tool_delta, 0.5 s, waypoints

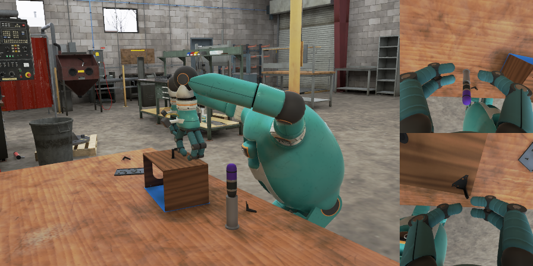R -100 337 1584, 3 100 8, -63 -5 78, 13, tips 0 -15 129, 12 15 131, -12 14 130. L -41 288 1037, 0 100 1, -52 0 85, 37, tips 0 28 130, 12 -27 131, -12 -27 131. Base. Camera 1319, -1 20 98, 100 3 0

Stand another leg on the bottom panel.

R486542494500500500501t500500500i500499500m500500500 L500500500500500500501t500500500i500500500m500500500
